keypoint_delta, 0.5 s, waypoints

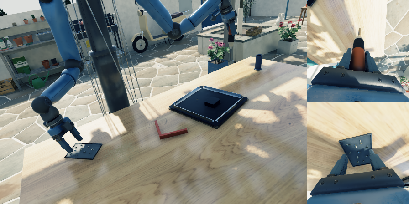R -456 536 668, 30 95 -7, 26 -1 96, 65. L 444 279 1225, 30 95 1, -4 0 100, 39. Base. Camera 1342, -8 49 87, 99 16 0

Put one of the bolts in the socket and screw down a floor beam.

R500500500502499508497500491 L499498500501500491500500511 B500500500
